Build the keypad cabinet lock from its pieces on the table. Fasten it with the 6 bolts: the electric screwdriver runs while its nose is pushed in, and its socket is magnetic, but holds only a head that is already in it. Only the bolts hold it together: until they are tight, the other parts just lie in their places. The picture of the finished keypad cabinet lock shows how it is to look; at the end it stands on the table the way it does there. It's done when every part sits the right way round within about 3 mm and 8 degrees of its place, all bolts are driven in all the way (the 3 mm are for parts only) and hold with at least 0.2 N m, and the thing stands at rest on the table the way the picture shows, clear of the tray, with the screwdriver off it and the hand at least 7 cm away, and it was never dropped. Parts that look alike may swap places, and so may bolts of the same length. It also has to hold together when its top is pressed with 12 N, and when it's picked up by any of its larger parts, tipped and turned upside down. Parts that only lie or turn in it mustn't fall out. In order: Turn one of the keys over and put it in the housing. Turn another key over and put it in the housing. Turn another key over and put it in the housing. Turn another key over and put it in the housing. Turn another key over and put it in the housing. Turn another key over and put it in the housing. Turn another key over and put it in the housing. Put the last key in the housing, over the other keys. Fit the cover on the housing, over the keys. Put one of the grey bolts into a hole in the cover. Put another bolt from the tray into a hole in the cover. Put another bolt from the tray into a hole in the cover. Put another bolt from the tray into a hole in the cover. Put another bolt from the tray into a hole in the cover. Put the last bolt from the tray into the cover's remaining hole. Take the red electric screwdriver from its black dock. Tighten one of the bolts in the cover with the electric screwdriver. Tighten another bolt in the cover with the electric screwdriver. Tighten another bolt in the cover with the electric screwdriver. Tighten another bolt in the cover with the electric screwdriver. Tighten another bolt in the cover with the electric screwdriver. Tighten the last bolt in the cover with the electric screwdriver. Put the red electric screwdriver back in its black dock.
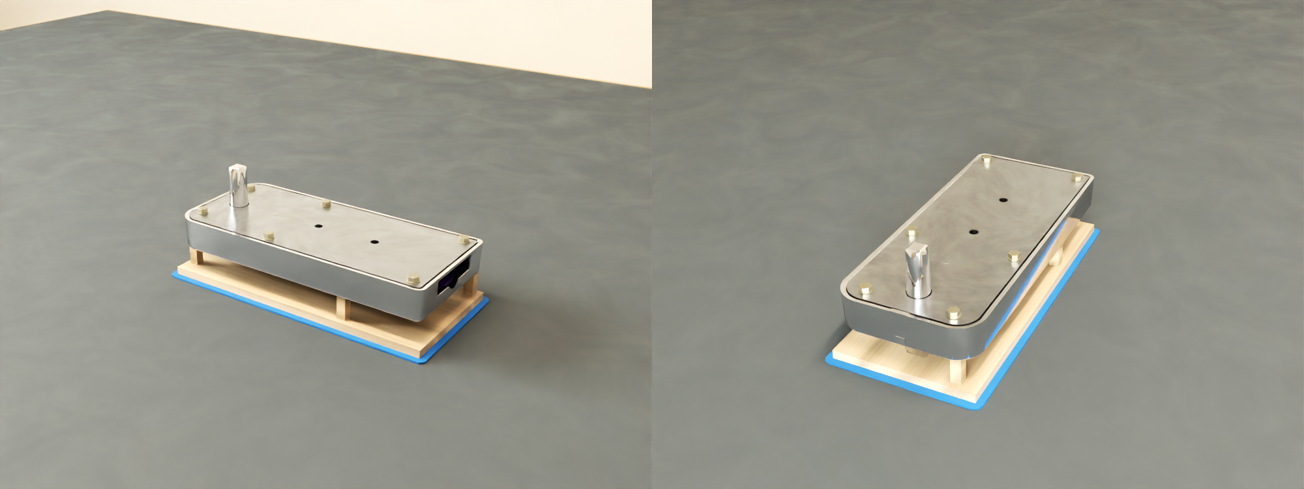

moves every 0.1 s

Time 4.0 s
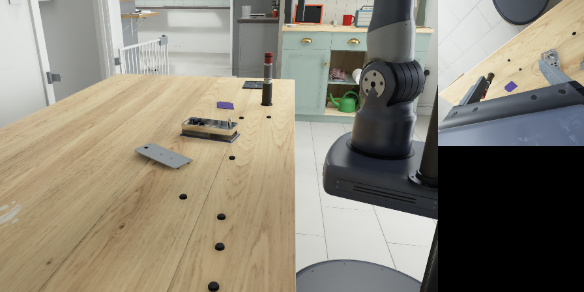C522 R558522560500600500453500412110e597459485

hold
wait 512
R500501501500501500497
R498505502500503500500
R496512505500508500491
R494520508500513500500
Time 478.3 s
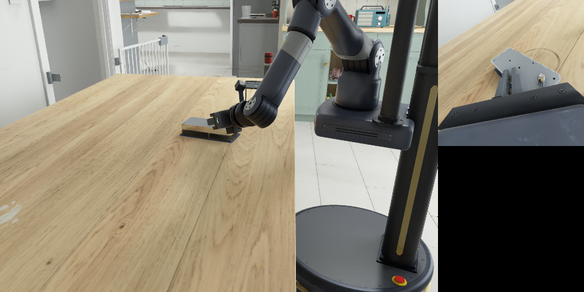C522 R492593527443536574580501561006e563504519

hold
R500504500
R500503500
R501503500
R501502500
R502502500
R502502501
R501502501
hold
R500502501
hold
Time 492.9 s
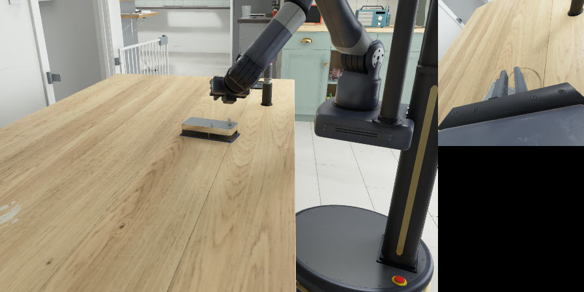C522 R499579550473551581596516522016e564489534

R515498543491521505500
R515499543491521505497
R516500544491521506500
R515501543491521506500
R515500543492522507500
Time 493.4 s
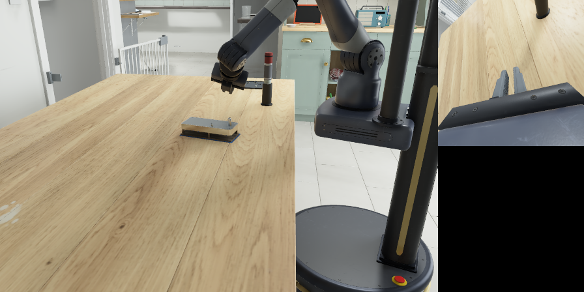C522 R507579573498564577594527480013e564482549

R516500544492523507500
R516500544492522507500
R515499545493522508500
R515499545493523508505
R515499545493523508500
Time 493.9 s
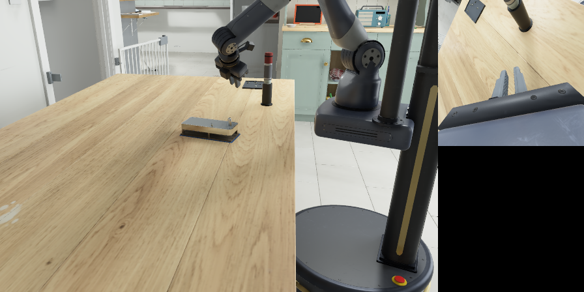C522 R515579597519575563572533439018e565477566

R516500545494523508500
R516501545495523509500
R516501544495523509500
R515500544495523509500
R515499545495524509500
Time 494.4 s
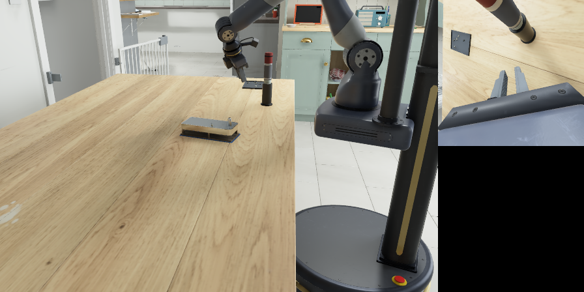C522 R523580621529585544533534412018e568475582

R515499545496524509503
R514500545496524509500
R514500545497524509496
R514500545497524510500
R515500544497524510500
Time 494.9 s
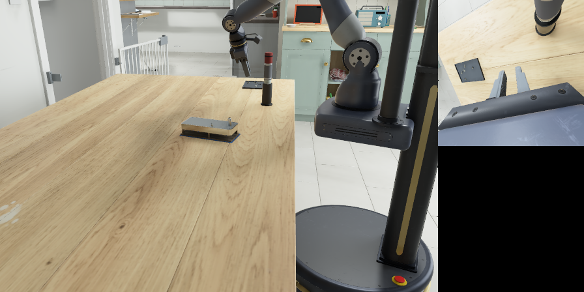C522 R530580646529593523484528405021e572476598

R515499545497524509506
R513499545498524509500
R513500545498524509500
R513504543498525509500
R513508541499525509500
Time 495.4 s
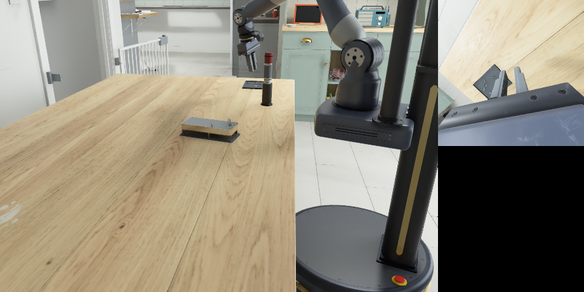C522 R537581670520598507439518422017e577480614

R511515539499525509500
R510521537499524510500
R509527535500524510500
R509529530500522508500
R507527524500518507500
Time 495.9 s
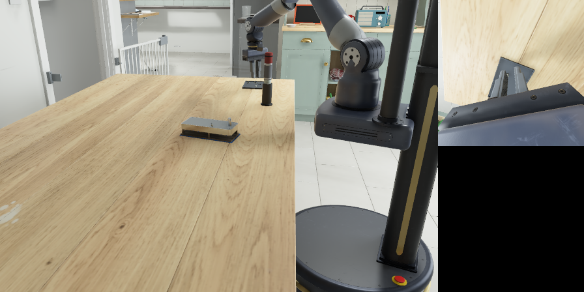C522 R541595689505600499410504456017e580490629

R505522518501513506500
R503514510501508503500
R502508505
R501503501500501501500
hold
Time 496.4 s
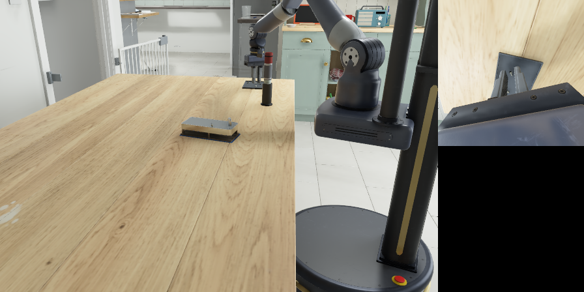C522 R543601693500600500406500466017e580494634

hold
hold
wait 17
R501502500501498500494
R501506500501495500500
R502508500500495500500
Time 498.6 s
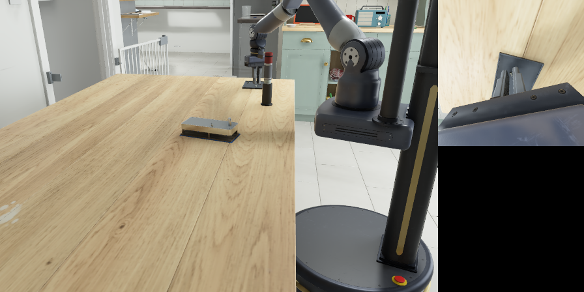C522 R543602693500600500407500462011e580495635

R502506501
R501504501
R501504500
R501503499
R502502499
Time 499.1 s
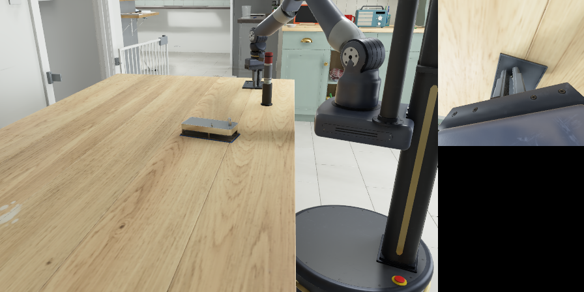C522 R543605693500600500408500460011e580496636

hold
R501501500
hold
R501500500
R501500500500500500496
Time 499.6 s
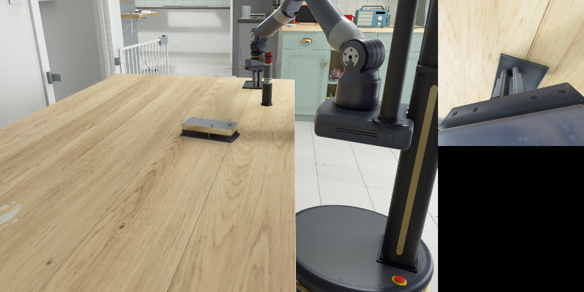C522 R543605693500600500408500460011e580497636

hold
hold
R501500500500500500497
hold
hold
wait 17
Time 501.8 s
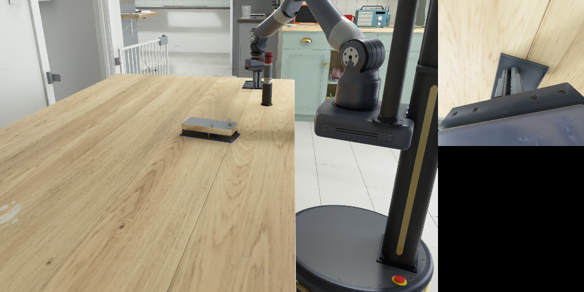C522 R543605694500600500408500460006e580497636

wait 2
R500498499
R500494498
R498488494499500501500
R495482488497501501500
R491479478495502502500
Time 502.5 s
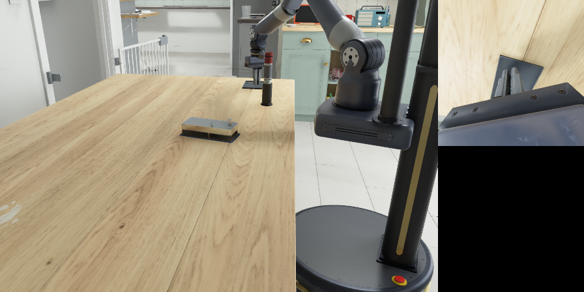C522 R542601691499600498408499461006e580494634

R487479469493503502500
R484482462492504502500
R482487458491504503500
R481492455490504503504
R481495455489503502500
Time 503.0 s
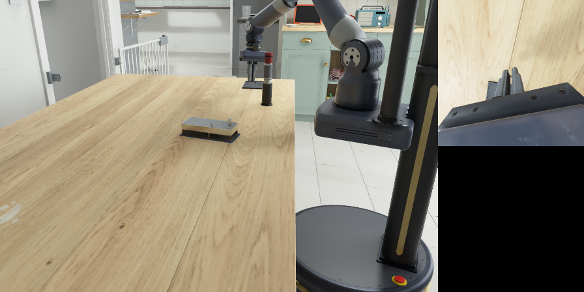C522 R534593671494598483406489468007e579487626

R480497454489503502500
R480497454490503502500
R480496453489503501500
R480496455489503500500
R480497455489503500500
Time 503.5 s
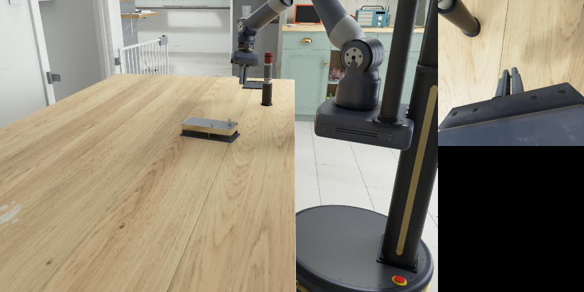C522 R522592646492593465404482476006e575485619

R480497456489502500500
R480497455489502500500
R480497455489502499500
R481497456489502499500
R481497456489501498500
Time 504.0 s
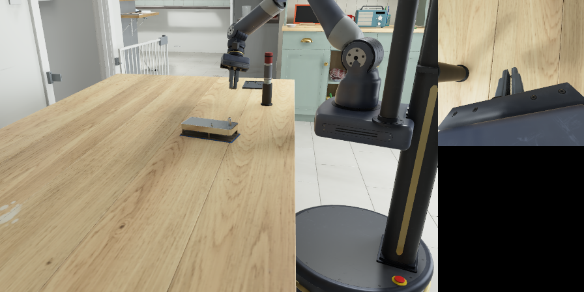C522 R511590622491585447403480484006e568486613

R481496456489501498500
R480496456489501498500
R481497456488501497500
R481497455488500497500
R481496455489500497500
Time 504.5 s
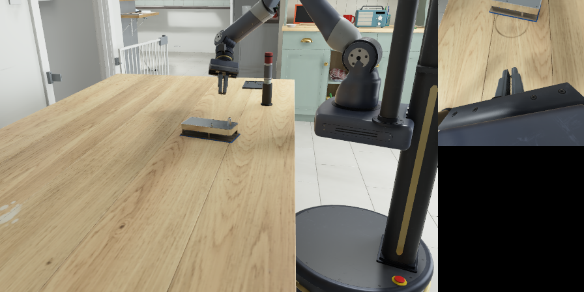C522 R501589597495572431402483489006e559490607

R481496455489500496500
R481497456489500495500
R481498457489499495500
R480497456489499495500
R480497457489499495500
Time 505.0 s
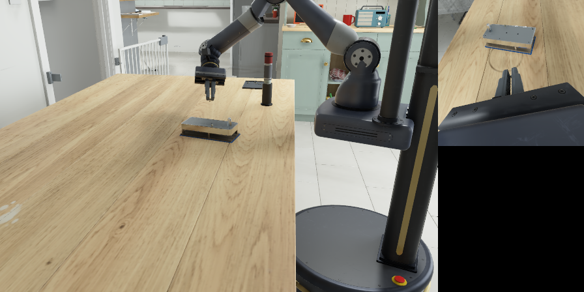C522 R490588573503557418401490490006e549499599

R480497456489498495500
R481497457490498495500
R483499461491498495500
R485502466492499496500
R489505475493499497500
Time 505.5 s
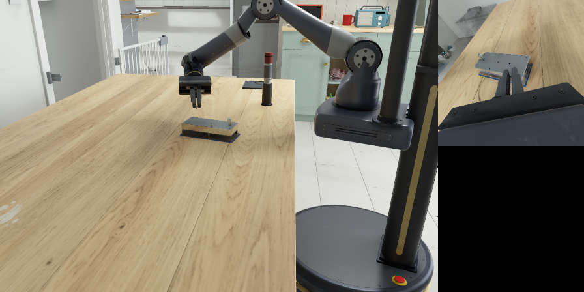C522 R480588551511542410401498487006e539511590

R494507485496499498500
R497508493498500499500
R499506498
R501504500
hold
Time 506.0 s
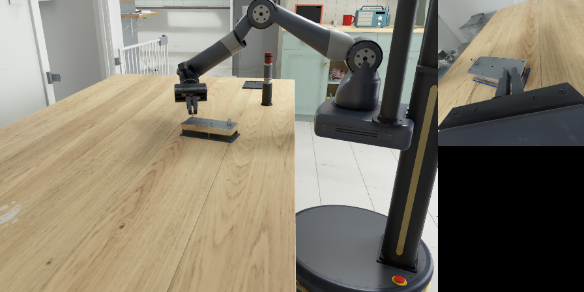C522 R477591547512538408401500487006e536517589

hold
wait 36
R501500500
R500501500
R500501500
R500501500
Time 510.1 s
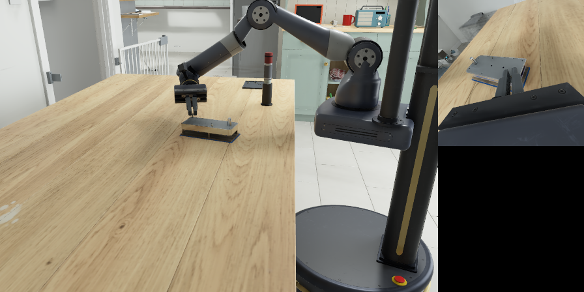C522 R477592546512538408401500487006e536517589

hold
hold
R501500501
R501500500
R501500500
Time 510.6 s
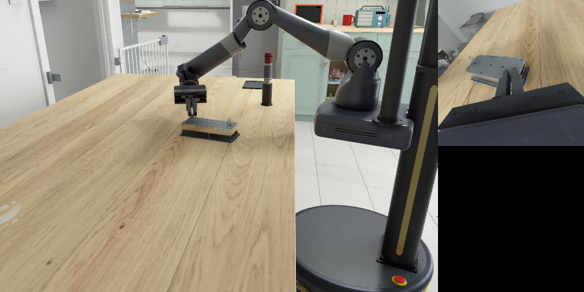C522 R477593546512538408401500487006e535518589

R501500499
R502501500
hold
hold
R501499501
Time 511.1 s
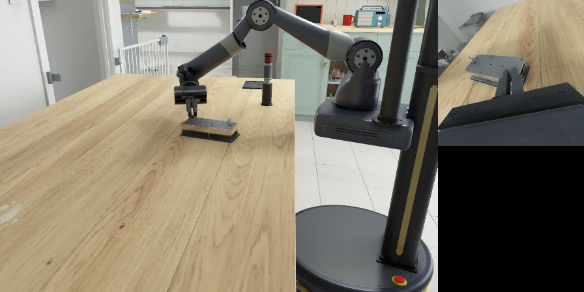C522 R477593546512538408401500487006e535518589

R501500501
hold
R501500500
hold
R501500500
R501501500
hold
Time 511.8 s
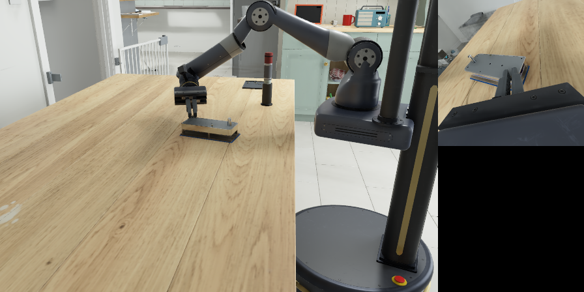C522 R477594547512538408401500487006e535519589

hold
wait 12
R501499500500500500514
R501499500500500500506
hold
hold
